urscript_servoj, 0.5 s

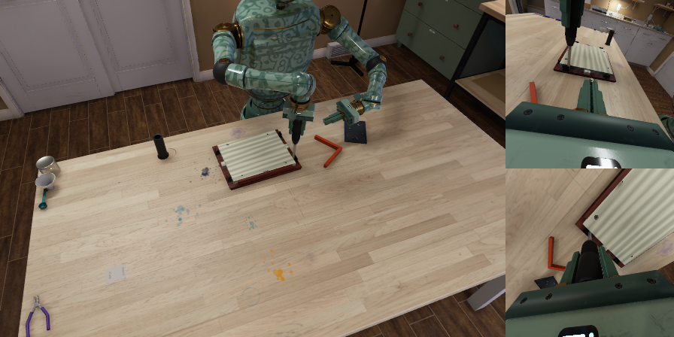R joints 109 21 -89 74 -124 115 46, 602 -113 167, 0 -1 -100, -51 -86 0, 33. L joints 59 42 -55 94 144 -60 121, 529 62 108, 0 -97 -24, -100 0 0, 2. Torso joints 211. Base. Camera 1466 -570 1030, -64 20 -74, 32 95 -1
servoj([1.9081, 0.3670, -1.5608, 1.2999, -2.1692, 2.0056, 0.8029]) # right
rq_move(179) # right
servoj([1.0232, 0.7324, -0.9630, 1.6323, 2.5135, -1.0519, 2.1114]) # left
rq_move(251) # left
set_torso([0.211])
set_base([0.000, 0.000, 0.0000])

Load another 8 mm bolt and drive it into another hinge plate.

servoj([1.9873, 0.3580, -1.5668, 1.2727, -2.1393, 2.0695, 0.7548]) # right
rq_move(255) # right
rq_move(255) # left
set_base([0.000, 0.000, -0.0001])
